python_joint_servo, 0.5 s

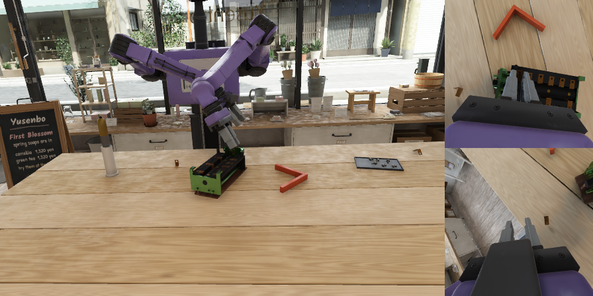R joints 114 9 67 115 87 31 -135, 331 168 138, 0 61 -79, 79 -49 -37, 26. L joints 124 7 41 91 -51 -87 -21, 551 149 117, 21 47 -86, 92 -39 1, 14. Torso joints 680. Base. Camera 1550 196 475, -93 -8 -35, -6 100 -6
right.servo_j([1.993, 0.152, 1.169, 1.999, 1.527, 0.542, -2.364])
right.gripper.move(0.026)
left.servo_j([2.158, 0.128, 0.713, 1.584, -0.882, -1.511, -0.364])
left.gripper.move(0.014)
torso.move(0.680)
base.move(0.000, 0.000, 0.000)

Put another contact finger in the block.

left.servo_j([2.139, 0.141, 0.715, 1.577, -0.887, -1.490, -0.384])
left.gripper.move(0.011)
